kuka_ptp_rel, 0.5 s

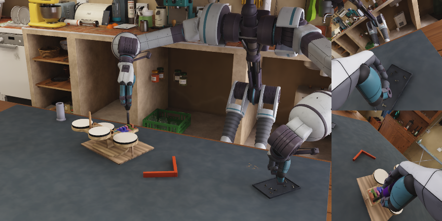R joints 44 73 -11 122 67 -68 15, 625 -395 950, 0 -3 -100, 94 34 -1, 25, tips 21 34 153, 33 79 154, 9 81 154. L joints 108 39 -98 65 116 -100 -130, 731 305 789, -4 2 -100, 91 41 -3, 0, tips 24 -45 133, 27 -72 136, 9 -54 93. Torso joints 418. Base. Camera 2017 472 1547, -84 -41 -37, -44 90 0

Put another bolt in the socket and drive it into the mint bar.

R: PTP_REL {A1 0.07, A2 -0.05, A3 -0.06, A4 -0.05, A5 -0.01, A6 -0.04, A7 -0.03}
R: GRIP(10.1)
L: PTP_REL {A1 -0.01, A2 -0.05, A3 -0.01, A4 -0.09, A5 0.00, A6 -0.02, A7 -0.04}
